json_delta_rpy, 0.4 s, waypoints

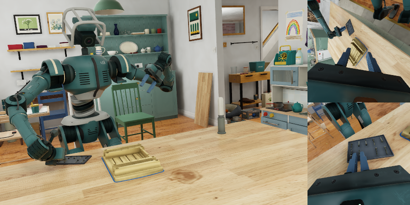R 374 -317 32, -64 58 -51, 68 74 0, 10. L 375 173 290, 0 -70 -71, 0 71 -70, 48. Base. Camera 1581 -668 447, -79 58 -16, 60 80 -8

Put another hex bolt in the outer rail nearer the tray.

{"right": {"position": {"x": -12.7, "y": 11.8, "z": -12.7}, "rotation": {"roll": 0.1, "pitch": 0.1, "yaw": -0.1}}, "left": {"position": {"x": 0.2, "y": 0.2, "z": -0.2}}}
